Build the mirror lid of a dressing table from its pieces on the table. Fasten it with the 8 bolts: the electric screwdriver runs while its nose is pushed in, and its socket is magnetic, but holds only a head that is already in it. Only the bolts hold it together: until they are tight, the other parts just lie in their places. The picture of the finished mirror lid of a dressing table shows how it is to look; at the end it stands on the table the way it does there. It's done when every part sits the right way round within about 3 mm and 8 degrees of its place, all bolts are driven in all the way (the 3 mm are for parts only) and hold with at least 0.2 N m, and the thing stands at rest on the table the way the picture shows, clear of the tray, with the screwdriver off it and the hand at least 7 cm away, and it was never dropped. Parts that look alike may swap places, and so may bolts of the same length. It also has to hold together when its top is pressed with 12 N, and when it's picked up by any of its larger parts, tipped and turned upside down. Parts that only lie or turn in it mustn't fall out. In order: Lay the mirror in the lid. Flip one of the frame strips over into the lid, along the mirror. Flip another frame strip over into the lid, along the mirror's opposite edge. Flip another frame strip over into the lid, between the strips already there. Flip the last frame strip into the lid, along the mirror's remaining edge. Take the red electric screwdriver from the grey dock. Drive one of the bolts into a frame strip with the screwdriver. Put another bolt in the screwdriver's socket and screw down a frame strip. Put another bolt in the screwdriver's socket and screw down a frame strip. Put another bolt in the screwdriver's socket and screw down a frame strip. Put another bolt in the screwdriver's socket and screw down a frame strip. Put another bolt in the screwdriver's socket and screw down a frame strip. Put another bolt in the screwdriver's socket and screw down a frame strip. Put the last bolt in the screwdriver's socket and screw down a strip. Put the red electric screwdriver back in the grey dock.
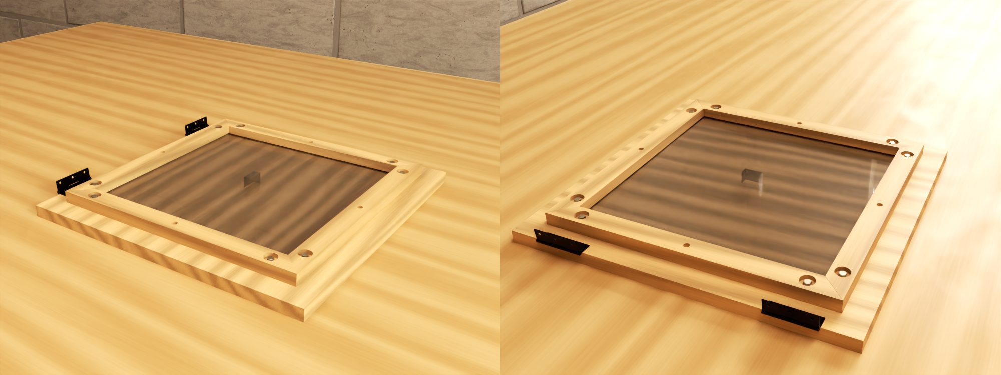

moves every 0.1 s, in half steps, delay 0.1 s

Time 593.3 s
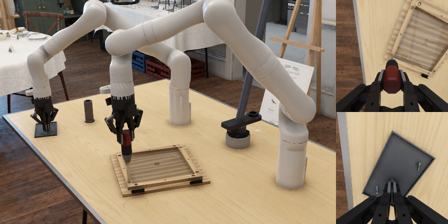C522 R363703708501600498574500568002e427578707 L463662588502600501580498559032e537557577

hold
hold
hold
hold
hold
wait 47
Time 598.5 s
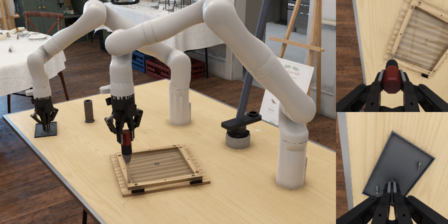C522 R363703708501600498574500568002e427578707 L463662588502600500581498559032e537557578

hold
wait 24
R503500499
R503482499 L500502500
R505462498498498499500 L500496500
R511442488495486497500 L502492501
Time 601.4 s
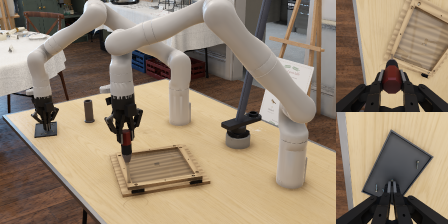C522 R364701708502600498573500568002e427577706 L463661588502600501581498559032e537557578

R529448477490472492500 L501488503
R544468463485460489500 L501480503
R552486456479454488500 L499472502
R559496451476450489500 L501464503
R559492452474450493500 L502450513
